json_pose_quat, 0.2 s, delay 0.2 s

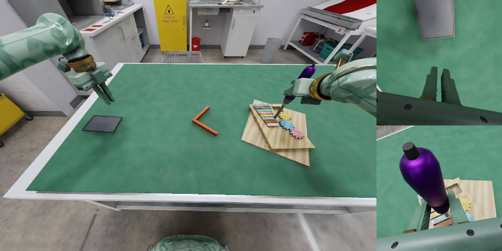R 615 -393 172, 74 -16 -65, -20 -98 0, 30. L 607 307 144, -6 -14 -99, 91 -41 0, 9. Base. Head 0 50. Camera 217 -1 452, 65 0 -76, 0 -100 0
{"right": {"position": [0.615, -0.393, 0.172], "rotation": [0.043, 0.904, -0.092, 0.416], "gripper": 0.030}, "left": {"position": [0.607, 0.307, 0.144], "rotation": [0.043, 0.837, 0.542, -0.066], "gripper": 0.009}, "base": [0.000, 0.000, 0.000], "head": [0.001, 0.867]}

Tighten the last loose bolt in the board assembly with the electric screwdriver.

{"right": {"position": [0.614, -0.393, 0.190], "rotation": [0.044, 0.902, -0.092, 0.419], "gripper": 0.000}, "left": {"position": [0.606, 0.308, 0.145], "rotation": [0.044, 0.837, 0.541, -0.066]}}
